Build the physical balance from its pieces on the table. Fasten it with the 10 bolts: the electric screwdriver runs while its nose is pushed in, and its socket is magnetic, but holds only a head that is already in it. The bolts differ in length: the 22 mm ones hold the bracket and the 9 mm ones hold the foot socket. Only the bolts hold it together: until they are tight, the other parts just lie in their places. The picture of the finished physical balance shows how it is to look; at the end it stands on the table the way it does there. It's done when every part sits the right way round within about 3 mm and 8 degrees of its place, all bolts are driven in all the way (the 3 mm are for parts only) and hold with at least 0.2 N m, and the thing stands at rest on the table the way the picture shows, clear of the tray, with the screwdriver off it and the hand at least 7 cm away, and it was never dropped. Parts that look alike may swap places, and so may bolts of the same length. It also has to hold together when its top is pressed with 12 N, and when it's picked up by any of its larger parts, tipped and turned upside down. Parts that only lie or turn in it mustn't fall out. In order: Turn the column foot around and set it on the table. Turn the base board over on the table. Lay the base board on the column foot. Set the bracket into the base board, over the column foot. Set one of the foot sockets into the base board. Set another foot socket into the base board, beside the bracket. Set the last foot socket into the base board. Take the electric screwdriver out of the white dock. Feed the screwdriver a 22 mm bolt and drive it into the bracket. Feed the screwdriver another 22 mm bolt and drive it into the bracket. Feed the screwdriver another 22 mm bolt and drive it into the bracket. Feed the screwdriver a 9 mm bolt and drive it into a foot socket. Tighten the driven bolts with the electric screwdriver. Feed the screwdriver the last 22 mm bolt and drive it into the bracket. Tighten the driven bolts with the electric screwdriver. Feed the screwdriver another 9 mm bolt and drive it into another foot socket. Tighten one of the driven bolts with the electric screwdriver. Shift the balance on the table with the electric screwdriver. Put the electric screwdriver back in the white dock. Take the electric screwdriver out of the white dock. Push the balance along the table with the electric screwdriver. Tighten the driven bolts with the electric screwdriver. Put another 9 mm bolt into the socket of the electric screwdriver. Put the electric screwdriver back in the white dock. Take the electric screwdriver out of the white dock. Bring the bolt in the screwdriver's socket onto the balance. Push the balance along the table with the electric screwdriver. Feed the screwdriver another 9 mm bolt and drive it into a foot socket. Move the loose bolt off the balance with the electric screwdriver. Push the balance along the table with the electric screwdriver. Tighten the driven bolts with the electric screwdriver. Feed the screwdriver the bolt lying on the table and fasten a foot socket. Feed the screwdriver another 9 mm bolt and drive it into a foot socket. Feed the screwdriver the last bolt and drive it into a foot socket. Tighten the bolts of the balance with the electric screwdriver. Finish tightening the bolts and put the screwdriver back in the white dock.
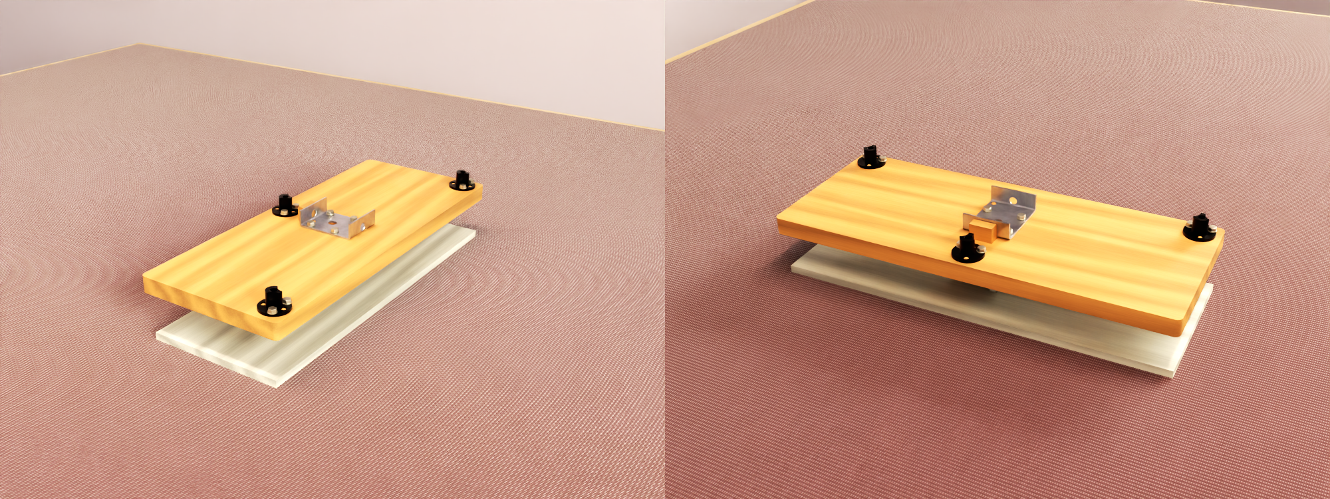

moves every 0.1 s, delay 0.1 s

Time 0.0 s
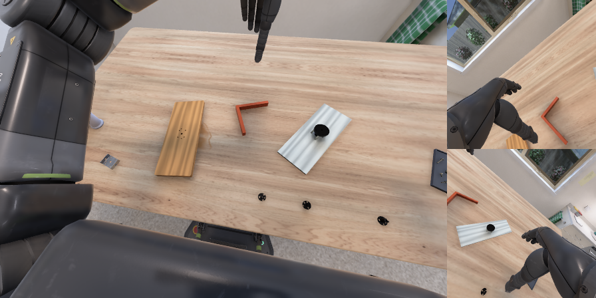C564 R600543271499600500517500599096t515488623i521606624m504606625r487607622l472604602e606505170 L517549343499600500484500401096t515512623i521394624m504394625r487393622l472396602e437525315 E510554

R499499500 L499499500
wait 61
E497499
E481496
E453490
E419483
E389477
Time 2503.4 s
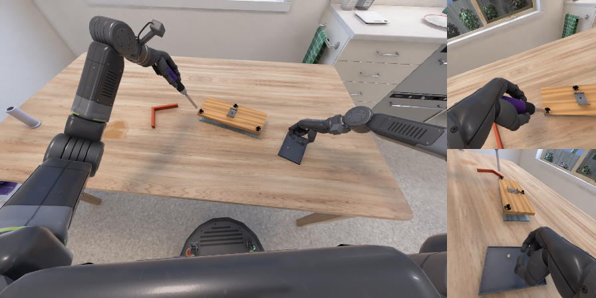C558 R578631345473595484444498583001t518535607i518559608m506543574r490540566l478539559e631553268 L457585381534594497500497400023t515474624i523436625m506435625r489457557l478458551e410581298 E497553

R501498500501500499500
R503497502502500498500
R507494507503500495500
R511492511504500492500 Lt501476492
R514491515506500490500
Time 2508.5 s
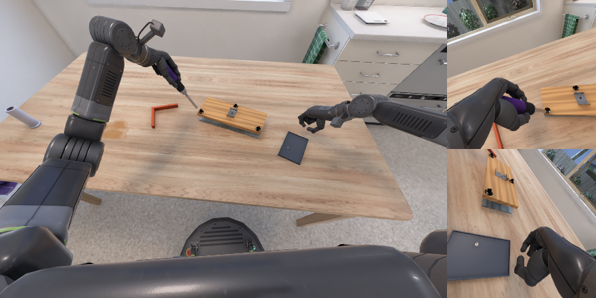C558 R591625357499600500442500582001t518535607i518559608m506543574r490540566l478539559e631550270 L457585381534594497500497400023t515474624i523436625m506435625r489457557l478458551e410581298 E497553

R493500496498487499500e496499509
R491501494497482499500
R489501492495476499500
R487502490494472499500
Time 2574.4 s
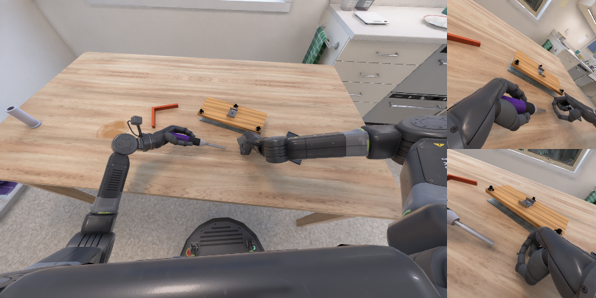C558 R518638339463593503505498600000t518539606i519552608m506544567r490542559l478541554e607566298 L469624340592537488496478403023t515474624i523436625m507435625r489457556l478458551e413623247 E497553

R477504499 L502506499502501498500
R483504499e485505510 L501504500501501498500
R491504499 L501501500501500499500
R496503499 L500499499
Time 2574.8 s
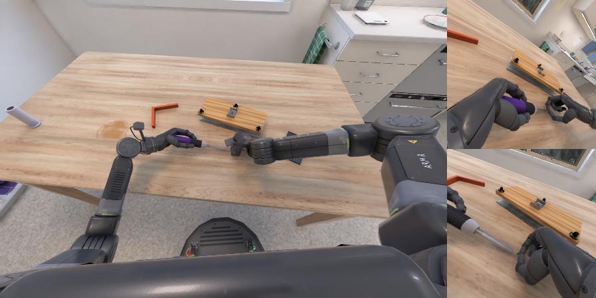C558 R510639339462593503504498600000t518539606i519552608m506544567r490542559l478541554e602569302 L470626340593535487494480402023t515474624i523436625m507435625r489457556l478458551e414623246 E497553

hold
hold
R500498499
hold
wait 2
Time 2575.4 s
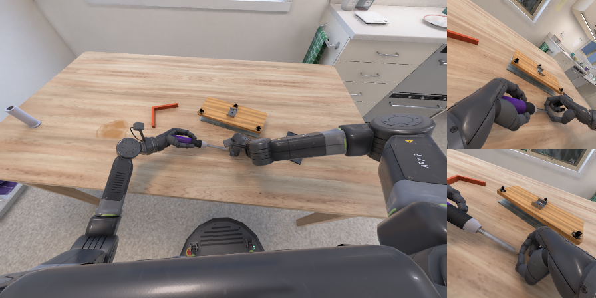C558 R510640339462593503504498600000t518539606i519552608m506544567r490542559l478541554e601569303 L470626340593535488495480402023t515474624i523436625m507435625r489457556l478458551e414623246 E497553

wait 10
R501500499 L501499499500501500500
L502500499
R501500499500499501500 L502501499
R501500499 L502502499
L502502499
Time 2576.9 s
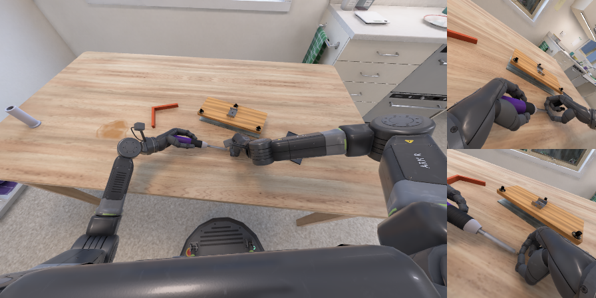C558 R510640339462592503504498600000t518539606i519552608m506544567r490542559l478541554e601569302 L470626340593535487494480402023t515474624i523436625m507435625r489457556l478458551e414624246 E497553

L502501499500501500500
hold
L500499499
L500499499500500500500
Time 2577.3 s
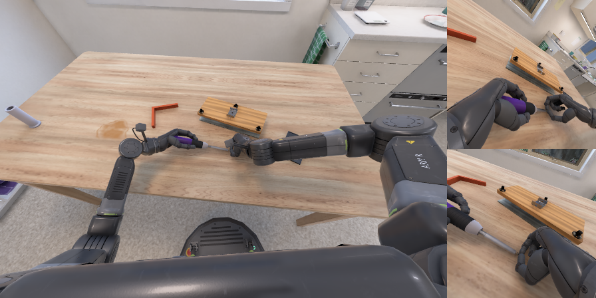C558 R510640339462592503503498600000t518539606i519552608m506544567r490542559l478541554e601570302 L471627340593535486493480402023t515474624i523436625m507435625r489457556l478458551e415624246 E497553

hold
Rt500503498
hold
Ri500498499 L500498499
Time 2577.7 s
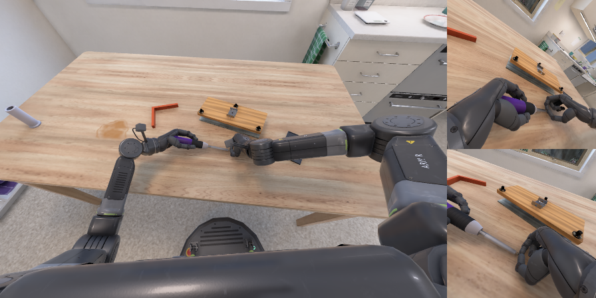C558 R510640339462592503503498600000t518539606i519552608m506544567r490542559l478541554e601570302 L471627340593534486493480402023t515474624i523436625m507435625r489457556l478458551e415624246 E497553

hold
hold
hold
hold
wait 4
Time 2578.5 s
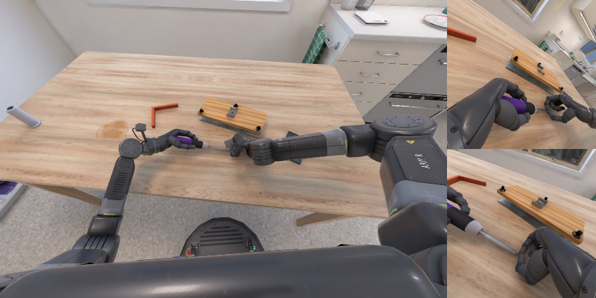C558 R510640339462592503503498600000t518539606i519552608m506544567r490542559l478541554e601570302 L471627340593534486493480402023t515474624i523436625m507435625r489457556l478458551e415624246 E497553

R499499499m500500499
R498499499t501504498
R497499499r500500499l500500499
R497499499
hold
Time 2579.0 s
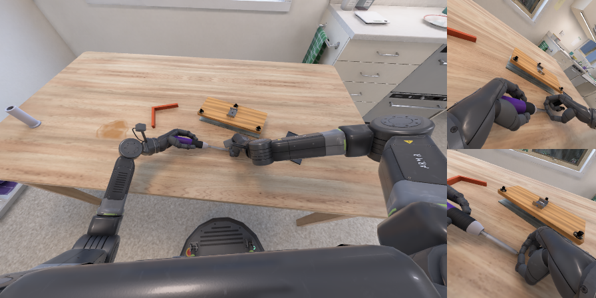C558 R509640338462592503503498600000t518539606i519552608m506544566r490542559l478541553e601570302 L471627340593534486493480402023t515474624i523436625m507435625r489457556l478458551e415624246 E497553

R498498499
hold
hold
R500498499
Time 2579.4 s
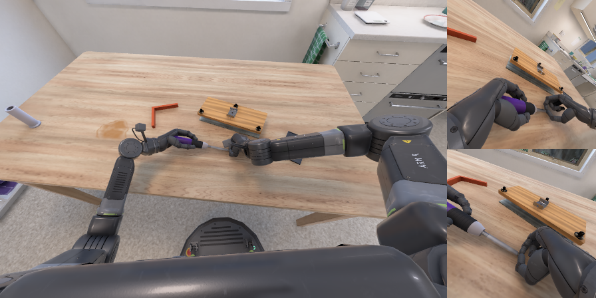C558 R509640338462592503503498600000t518539606i519552608m506544566r490542558l478541553e600570303 L470627340593534486493480402023t515474624i523436625m507435625r489457556l478458551e415624246 E497553

R499497499
hold
hold
hold
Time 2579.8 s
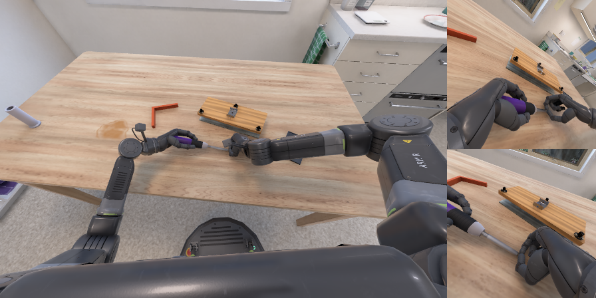C558 R509640338462592503503498600000t518539606i519552608m506544566r490542558l478541553e600570303 L470627340593534486493480402023t515474624i523436625m507435625r489457556l478458551e414624246 E497553

R499499498
hold
R498500499
hold
hold
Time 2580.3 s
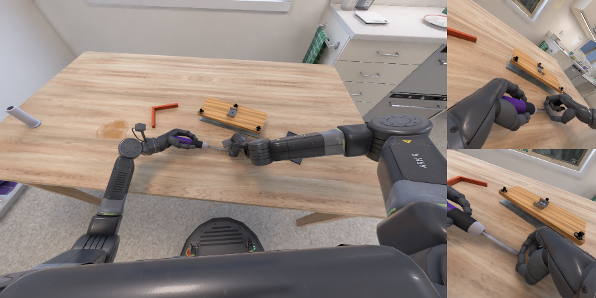C558 R509640338462592503504498600000t517539606i519552608m506544566r490542558l478541553e600570303 L470627340593534486493480402023t515474624i523436625m507435625r489457556l478458551e414624246 E497553

hold
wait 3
L501499499499500500500
L501499499495498501500
L501499499490497501500
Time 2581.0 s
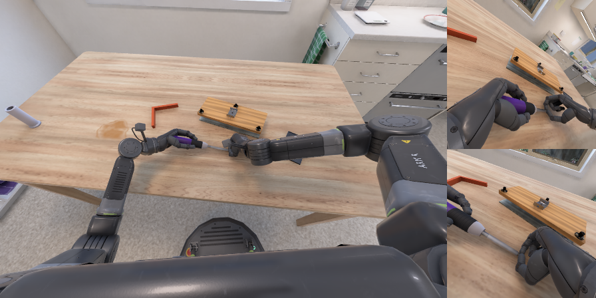C558 R508640339462592503504498600000t517539606i519552608m506544566r490542558l478541553e600570303 L470627340593534486494478403023t515474624i523436625m507435625r489457556l478458551e414623247 E497553

L501499499484495501500
L501500500480494501500
R498499499 L501500500478493501500
L501500499477492501500
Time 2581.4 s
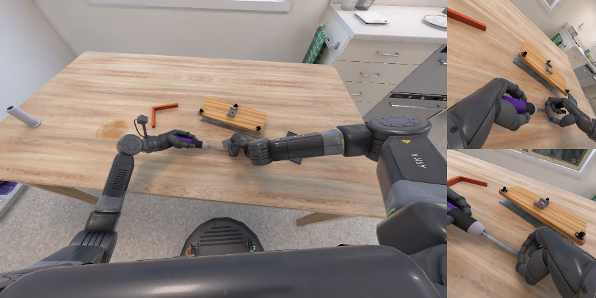C558 R508640339462592503504498600000t517539606i519552608m506544566r490542558l478541553e600570303 L470627340594532485500457409023t515474624i523436625m507435625r489457556l478458551e413622249 E497553

L501500498477492501500
L501500499477493501500
R499499498 L501500499477493501500
L501499499477493501500
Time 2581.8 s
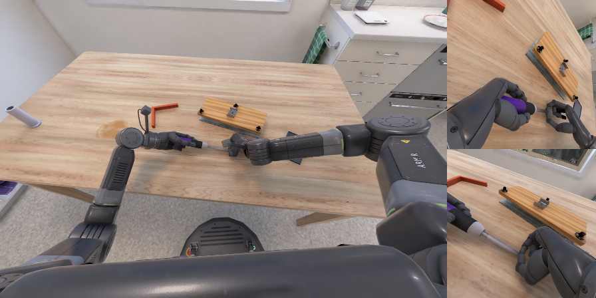C558 R508640339462592503504498600000t517539606i519552608m506544566r490542558l478541553e600570303 L470628340595529486510431428023t515474624i523436625m507435625r489457556l478458551e412621253 E497553

L501499499477493502500
L500499499478493502500
R498499499 L500499499480493501500
L500500499484495501500
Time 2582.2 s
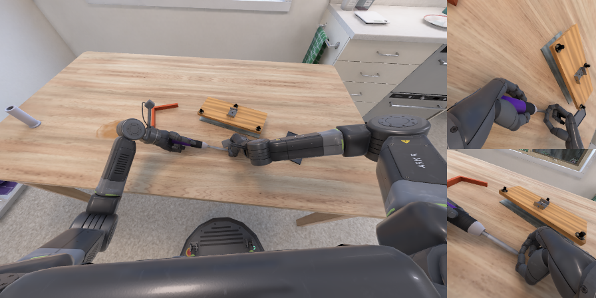C558 R508640338462592503503498600000t517539606i519552608m506544566r490542558l478541553e600570303 L470627340596526487517413453023t515474624i523436625m507435625r489457556l478458551e412618260 E497553

R499498499 L501499499497499500500
L502498500510503500500
R500497499 L502498499518506500500
R499497499 L502498499522507500500
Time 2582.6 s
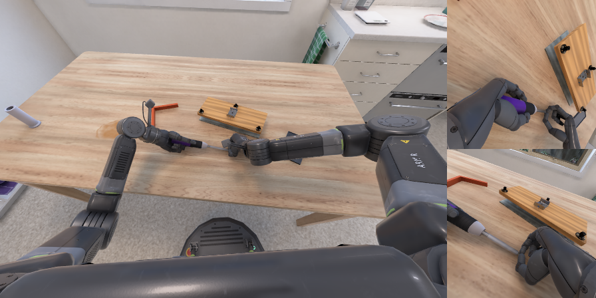C558 R508640338462592503504498600000t517539606i519552608m506544566r490542558l478541553e600570303 L470627340596526487517413454023t515474624i523436625m507435625r489457556l478458551e412618261 E497553

L501498499523507500500
L501498499523507499500
L502498499523507499500
R499500499 L502499498523507499500
